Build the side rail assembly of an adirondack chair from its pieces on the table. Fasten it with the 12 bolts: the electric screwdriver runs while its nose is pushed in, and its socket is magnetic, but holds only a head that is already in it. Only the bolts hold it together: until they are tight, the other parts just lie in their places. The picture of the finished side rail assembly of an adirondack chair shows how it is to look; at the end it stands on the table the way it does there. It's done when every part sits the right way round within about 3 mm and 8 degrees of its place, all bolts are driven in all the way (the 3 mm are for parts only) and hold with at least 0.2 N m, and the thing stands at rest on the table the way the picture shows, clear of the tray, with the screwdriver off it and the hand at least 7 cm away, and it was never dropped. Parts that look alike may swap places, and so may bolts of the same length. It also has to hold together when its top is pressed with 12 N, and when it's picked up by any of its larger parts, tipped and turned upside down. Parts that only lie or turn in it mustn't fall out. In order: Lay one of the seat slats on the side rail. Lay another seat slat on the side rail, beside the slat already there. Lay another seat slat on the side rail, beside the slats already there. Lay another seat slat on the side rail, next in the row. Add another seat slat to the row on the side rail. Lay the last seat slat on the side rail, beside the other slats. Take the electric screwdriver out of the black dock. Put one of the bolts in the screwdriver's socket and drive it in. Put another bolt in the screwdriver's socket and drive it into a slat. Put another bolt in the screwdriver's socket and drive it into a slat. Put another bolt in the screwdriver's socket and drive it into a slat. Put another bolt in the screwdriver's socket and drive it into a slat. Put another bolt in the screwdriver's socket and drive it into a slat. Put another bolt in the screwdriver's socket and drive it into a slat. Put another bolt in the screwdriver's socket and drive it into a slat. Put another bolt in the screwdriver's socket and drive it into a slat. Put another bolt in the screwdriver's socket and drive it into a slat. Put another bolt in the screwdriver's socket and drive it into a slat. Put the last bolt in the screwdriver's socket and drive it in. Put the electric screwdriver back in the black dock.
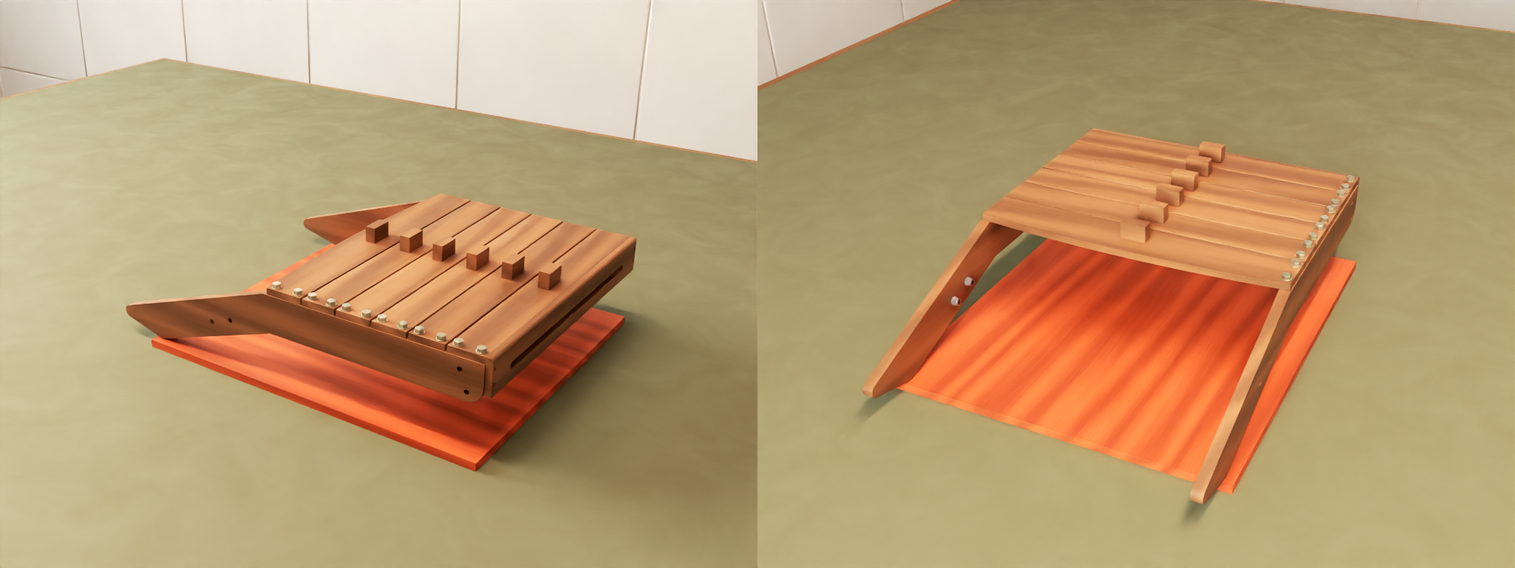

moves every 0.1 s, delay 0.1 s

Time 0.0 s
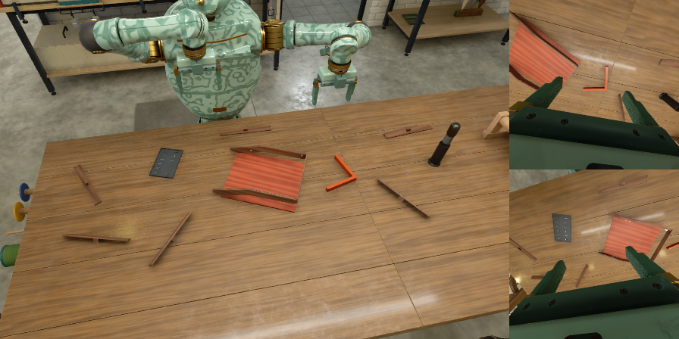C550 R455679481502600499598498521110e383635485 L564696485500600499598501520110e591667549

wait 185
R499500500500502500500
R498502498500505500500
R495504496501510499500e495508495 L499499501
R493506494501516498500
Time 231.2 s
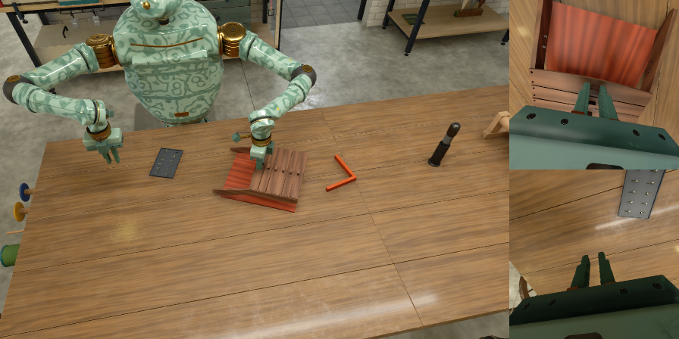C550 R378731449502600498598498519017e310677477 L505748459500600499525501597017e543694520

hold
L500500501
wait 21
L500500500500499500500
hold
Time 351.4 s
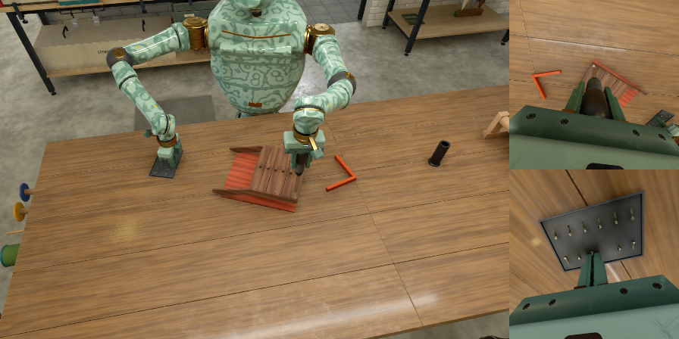C550 R418768476502600501514499599002e377681526 L532708426500600501400500492034e568676483

R500493500500498499500
R500484501500496498500
R503482503499487494500
R508486504499475489500 L500498501
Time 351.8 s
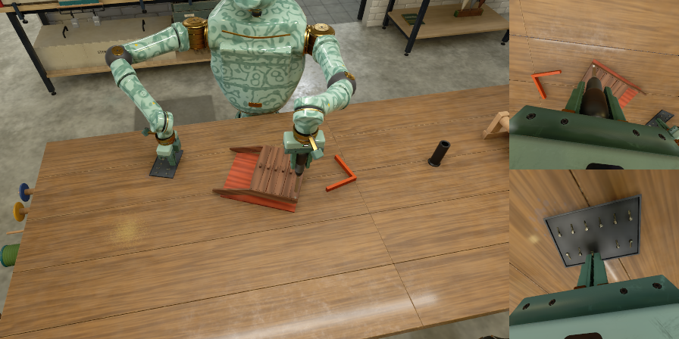C550 R418764476503600502511498599002e376679527 L532708426500600501400500492034e568676483

R511492504498467485500
R511495504495464484500
R511496505493464483500 L495498505
R511495505491465483500 L489498510
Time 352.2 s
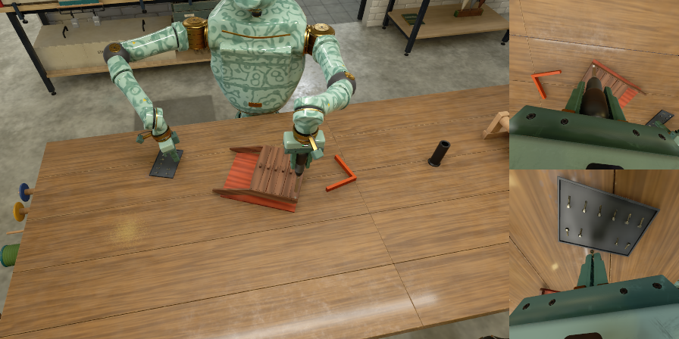C550 R423760478525597503459507591002e373680533 L532708426500600501400500492034e568676483

R511495505488465483500 L481497517
R511496506486466482500 L473497525
R512495506484467482500e497506509 L468497530
R511495506482468482500 L465498531
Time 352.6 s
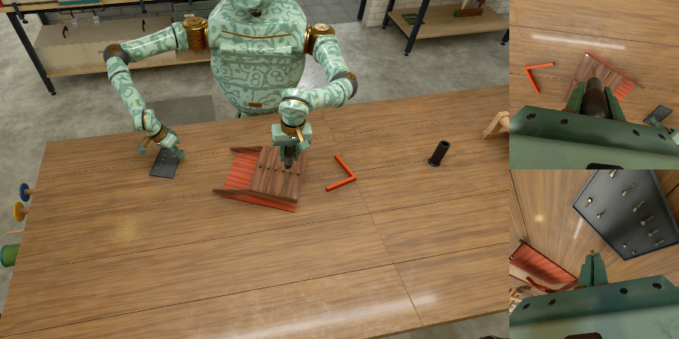C550 R428759480547588505425537555002e370684537 L522707435500600500400500492034e570676483

R511495505480469482500 L463499532
R510495505478471482500 L461500533
R510494505476472482500 L461499533
R510494506475474482500 L461498533
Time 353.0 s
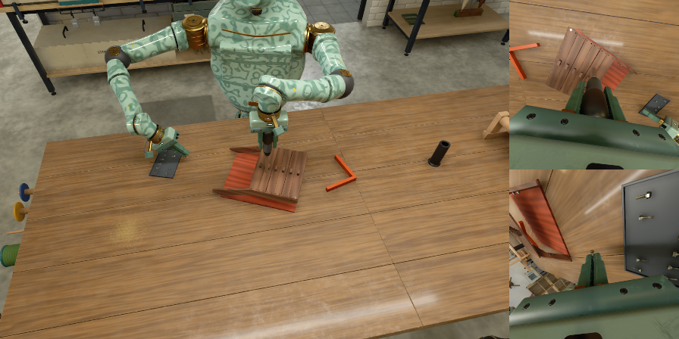C550 R433756481567574506425567502002e369688541 L506707449500600500400500492034e566674483

R510494506473476482500 L462497531
R510494505471477481500 L462497531
R510494505470479481500 L462497531
R510494505469481482500 L462498531
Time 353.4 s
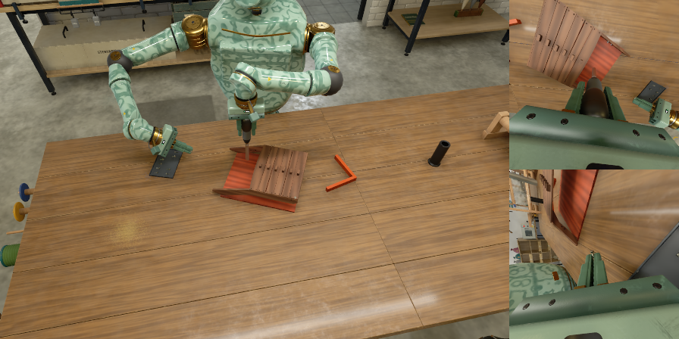C550 R437754483583556506455573449002e369694543 L489707463500600501400500492034e557671483

R510493505468483482500 L462498532
R511493506467485481500 L463498532
R512494506466488481500e503515501 L464498532e470498506
R514494505466490481500 L465498532
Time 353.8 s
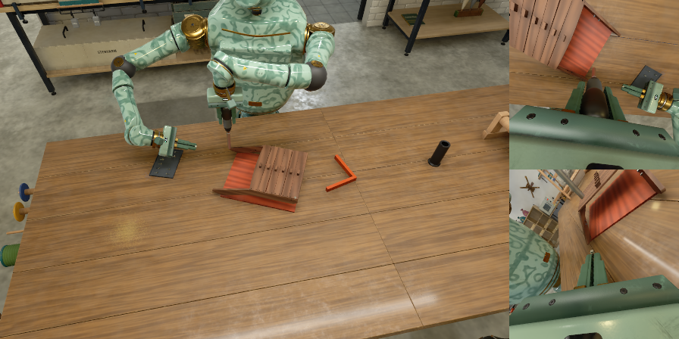C550 R442751485593537506486550415002e370700544 L474707475501600501400501492034e544668485

R519494505468492482500 L466498531
R524495506471495484500 L467498531
R525498506480497489500 L474502524
R522501504492499496500 L484508514
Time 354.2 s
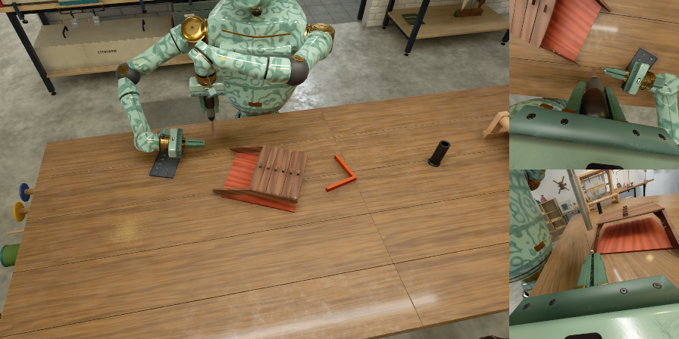C550 R451748487599512506505501400002e373708544 L457707490501600501400501492034e530666490

R514501502 L493508505
R505500501 L498503502
hold
hold
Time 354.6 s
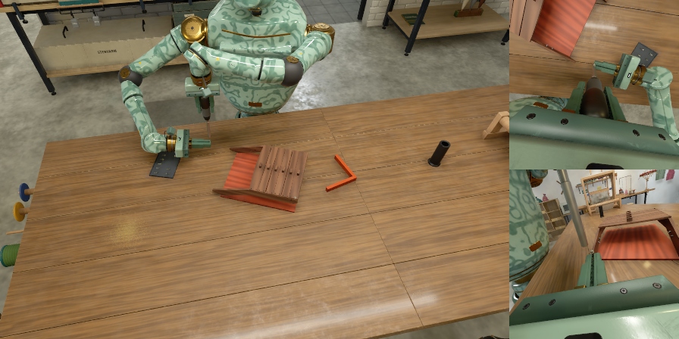C550 R456749488599511506506498400002e374711544 L454710492500600501400500492034e526668492

hold
hold
R501499500e502509505
Re505517510
Re506519511
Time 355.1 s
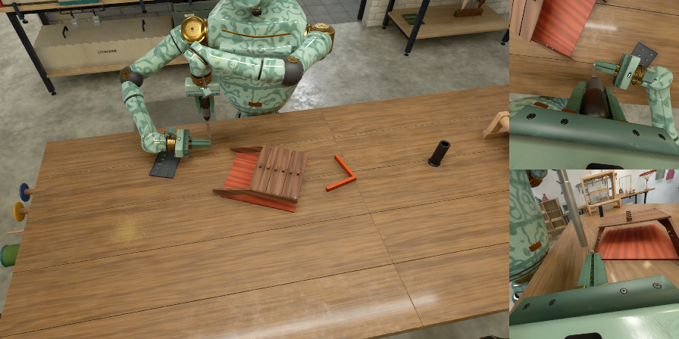C550 R456749488599511506506498400002e375712544 L454710492500600501400500492034e526668492

Re506519511
Re507519510
Re509519510
Re511520510
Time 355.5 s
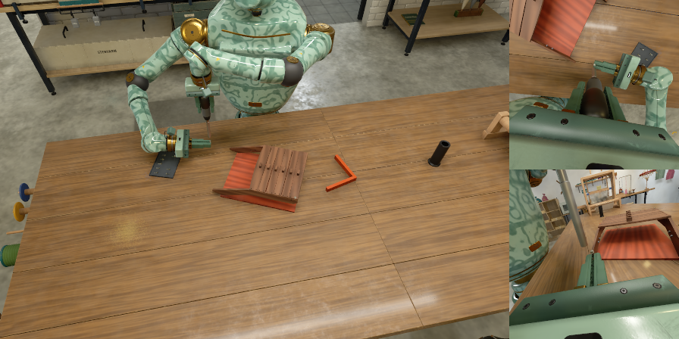C550 R456749488599511506506498400002e378721549 L454710492500600501400500492034e526668492

Re513521509
Re513520508
hold
hold
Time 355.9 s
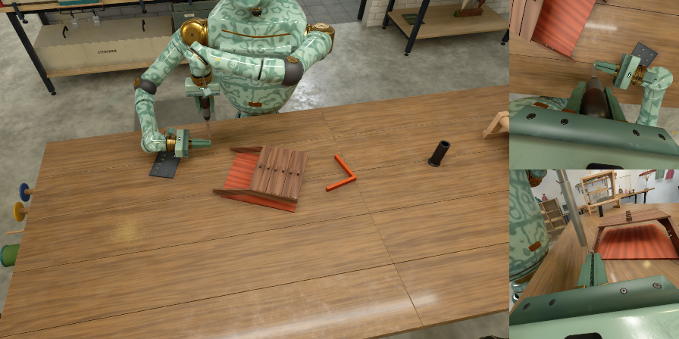C550 R456749488599511505506498400002e383730553 L454710492500600501400500492034e526668492

hold
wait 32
L501500499
L501503495
L501505494
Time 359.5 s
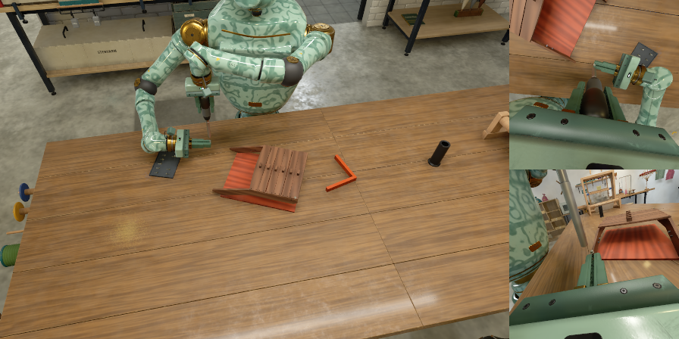C550 R456749488599511505506498400002e383730553 L454710492500600501400500492034e526668492

L501505497
R500499501 L501504499
L500504500
L500505500
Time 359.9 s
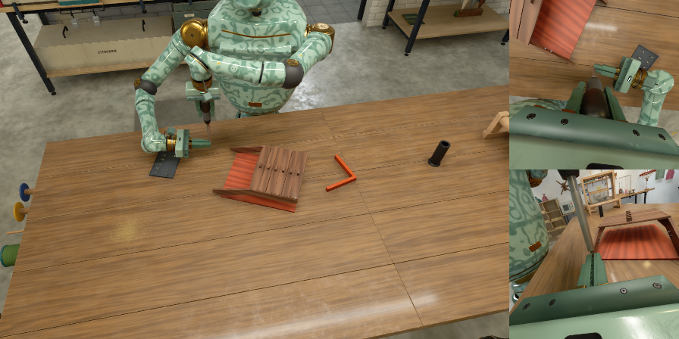C550 R456749488599511505506498400002e383730553 L454712490500600501400500492034e526670491

L500506500
L500506500
L500506500
L501505501
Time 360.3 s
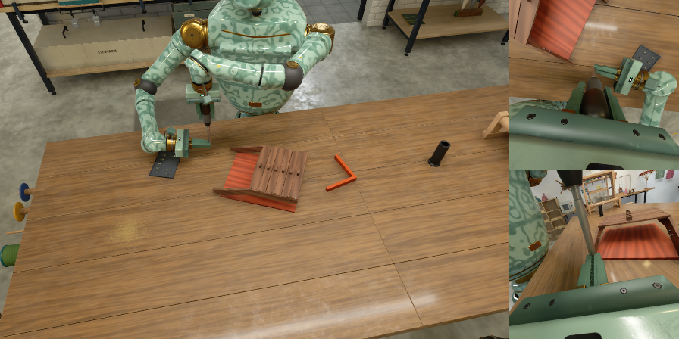C550 R456749488599511505506498400002e383730553 L454715490500600501400500492034e526672491

hold
L500500500
L499496500
L499495501
